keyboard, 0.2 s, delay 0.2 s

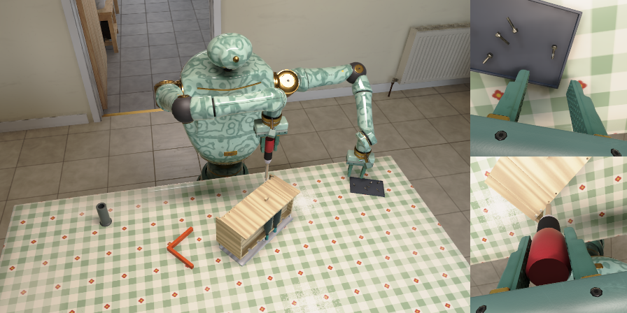R 133 963 1122, 0 100 0, -98 0 -19, 36. L 552 1275 1308, -1 100 0, -99 -1 16, 44. Base. Camera 1318, 1 67 74, 100 -1 0

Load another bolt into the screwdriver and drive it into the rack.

R> f4 s2 x36
